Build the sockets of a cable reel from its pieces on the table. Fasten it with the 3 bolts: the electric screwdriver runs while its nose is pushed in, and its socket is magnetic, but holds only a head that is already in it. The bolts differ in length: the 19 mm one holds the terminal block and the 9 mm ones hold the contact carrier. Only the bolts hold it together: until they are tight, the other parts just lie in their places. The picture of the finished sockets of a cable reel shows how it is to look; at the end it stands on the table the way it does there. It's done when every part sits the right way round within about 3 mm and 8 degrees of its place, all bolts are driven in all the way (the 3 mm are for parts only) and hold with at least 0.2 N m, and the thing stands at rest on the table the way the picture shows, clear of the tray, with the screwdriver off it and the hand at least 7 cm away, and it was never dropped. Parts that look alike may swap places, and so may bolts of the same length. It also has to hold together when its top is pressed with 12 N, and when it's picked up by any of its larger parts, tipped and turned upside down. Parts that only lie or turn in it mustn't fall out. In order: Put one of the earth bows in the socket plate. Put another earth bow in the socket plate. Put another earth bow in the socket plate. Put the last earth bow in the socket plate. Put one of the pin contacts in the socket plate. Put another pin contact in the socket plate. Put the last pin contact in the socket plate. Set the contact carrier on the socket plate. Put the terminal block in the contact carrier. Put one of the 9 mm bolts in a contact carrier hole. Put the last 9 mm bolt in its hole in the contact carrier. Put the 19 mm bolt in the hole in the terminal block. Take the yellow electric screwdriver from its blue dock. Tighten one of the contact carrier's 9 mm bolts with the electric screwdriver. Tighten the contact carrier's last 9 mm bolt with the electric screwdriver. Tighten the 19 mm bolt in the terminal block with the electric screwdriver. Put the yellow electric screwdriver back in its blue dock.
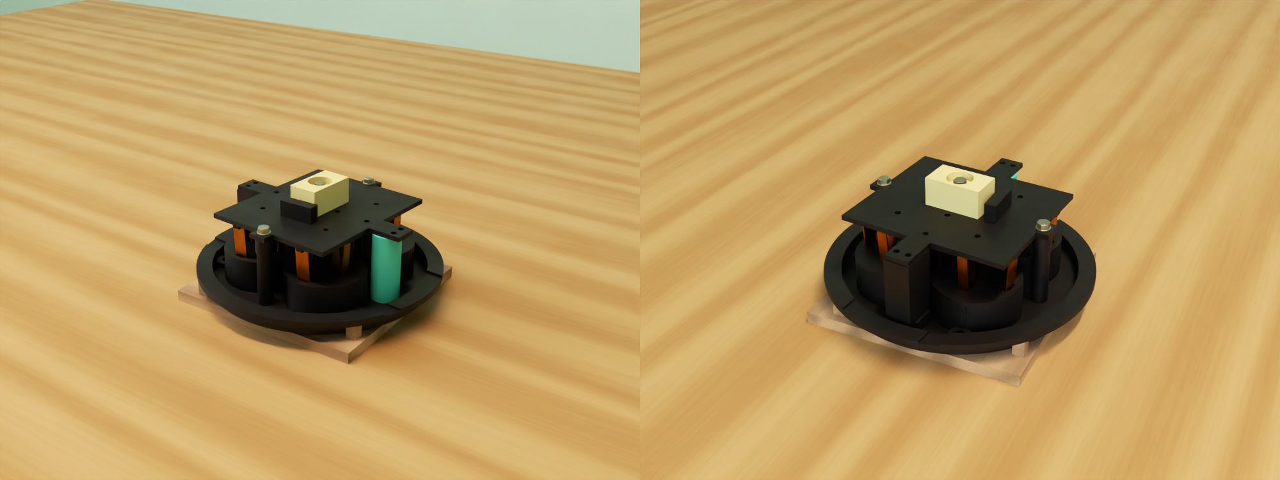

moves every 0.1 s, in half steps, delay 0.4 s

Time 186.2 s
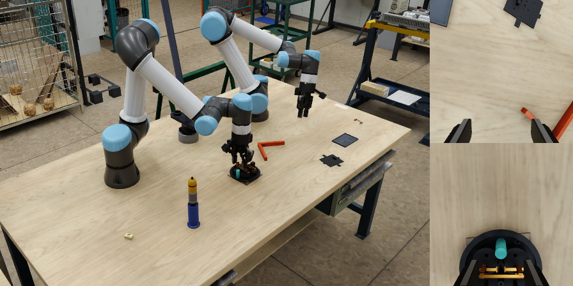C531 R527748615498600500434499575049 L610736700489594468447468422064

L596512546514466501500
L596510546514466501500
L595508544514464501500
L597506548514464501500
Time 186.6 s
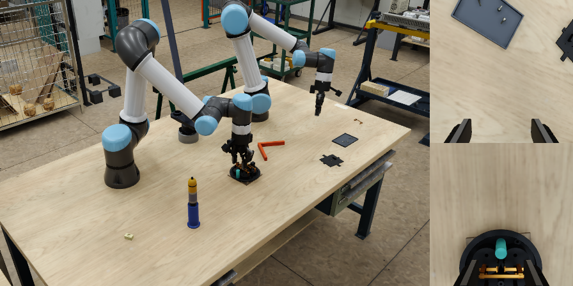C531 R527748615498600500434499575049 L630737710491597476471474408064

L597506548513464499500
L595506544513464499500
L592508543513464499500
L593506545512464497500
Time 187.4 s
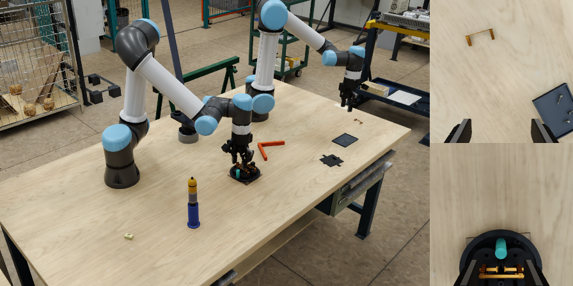C531 R527748615498600500434499575049 L671740730496600492523493403064

L514552504
L503536498
L501518497
hold
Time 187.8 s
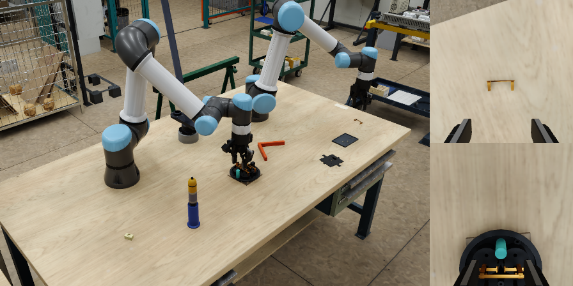C531 R527748615498600500434499575049 L688745739498600499545500411064

hold
L500500500
hold
hold
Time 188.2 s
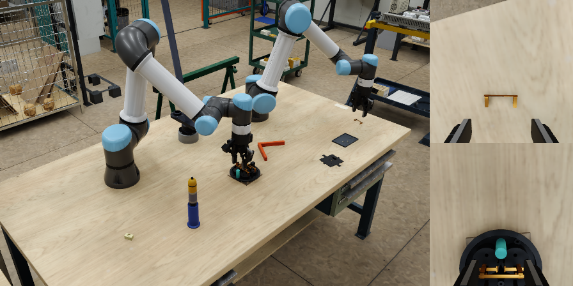C531 R527748615498600500434499575049 L690753740499600500547500412064

hold
R500502500
R500506500
R499508498
R499510498
R499510498
R499510498
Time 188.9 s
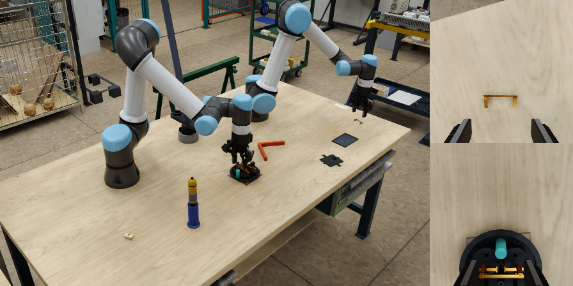C531 R527748615498600500434499575049 L690753740500600500547500412064

R499510498
R500510500
R500510500
R500510500
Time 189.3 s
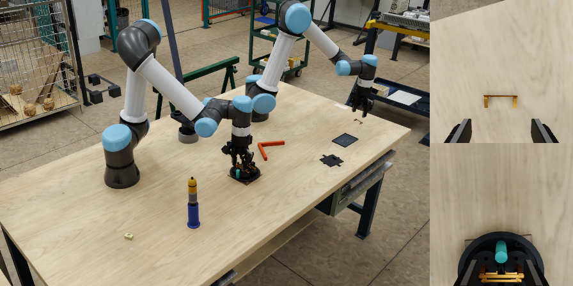C531 R527750615498600500434499575049 L690753740500600500547500412064

R500508500
R500506500
hold
hold
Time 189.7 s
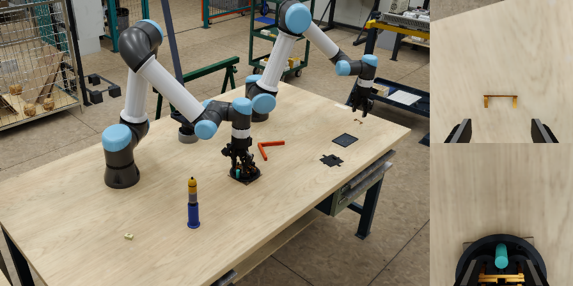C531 R527752615498600500434499575049 L690753740500600500547500412064

hold
hold
hold
hold
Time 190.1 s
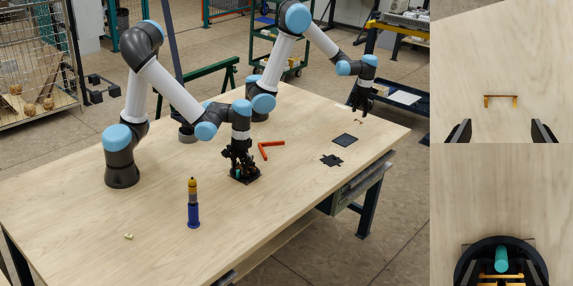C531 R527754615498600500434499575049 L690753740500600500547500412064

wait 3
R500500500501500497500
hold
hold
R499502498
hold
R500500500
hold
hold
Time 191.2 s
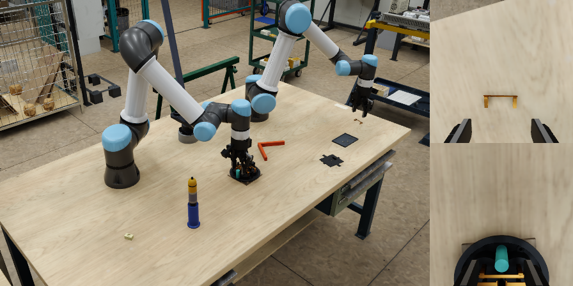C531 R527754615500600500433500575049 L690753740500600500547500412064

hold
hold
hold
R500500500499500503500
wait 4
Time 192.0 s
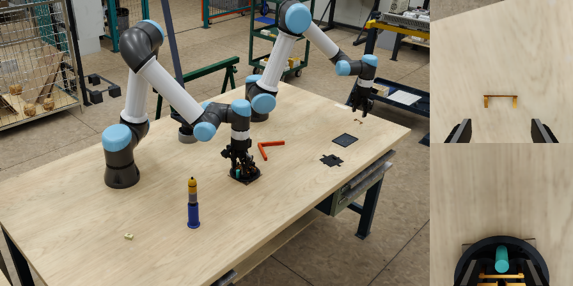C531 R527754615499600500434500575049 L690753740500600500547500412064

hold
hold
hold
hold
R501502502
hold
R501500502
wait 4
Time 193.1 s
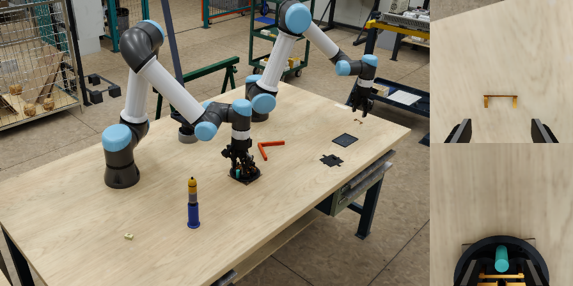C531 R527754615498600499434499575049 L690753740500600500547500412064

hold
hold
hold
R500502500502500499500
R500502500503500498500
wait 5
